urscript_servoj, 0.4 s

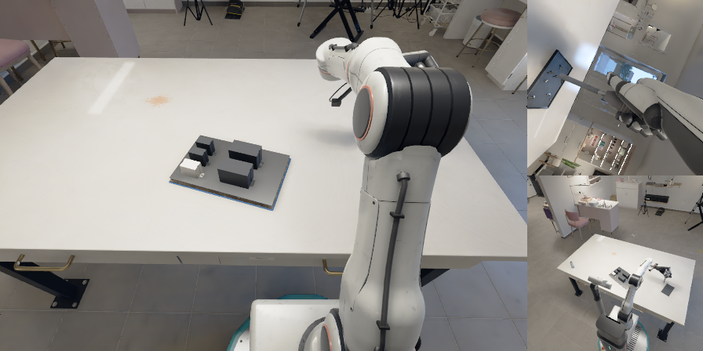R joints 2 28 85 -113 112 -3, 569 -286 196, -71 -65 -26, 67 -74 1, 0, tips 93 135 113, 30 47 100, 8 46 82, -16 48 81, -41 58 65. Torso joints 290. Base. Head 0 50. Camera 19 156 592, 64 0 -77, 0 -100 0
servoj([0.0406, 0.4969, 1.4754, -1.9744, 1.9612, -0.0454])
rq_move(255)
set_thumb([0.093, 0.135, 0.113])
set_index([0.030, 0.047, 0.100])
set_middle([0.008, 0.046, 0.082])
set_ring([-0.016, 0.048, 0.081])
set_little([-0.041, 0.058, 0.065])
set_torso([0.290])
set_base([0.000, 0.000, 0.0000])
set_head([0.0004, 0.8742])

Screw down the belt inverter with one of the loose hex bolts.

servoj([0.1550, 0.6056, 1.3505, -1.9638, 1.9245, -0.0417])
set_thumb([0.091, 0.136, 0.114])
set_index([0.031, 0.048, 0.094])
set_middle([0.008, 0.049, 0.081])
set_ring([-0.016, 0.050, 0.078])
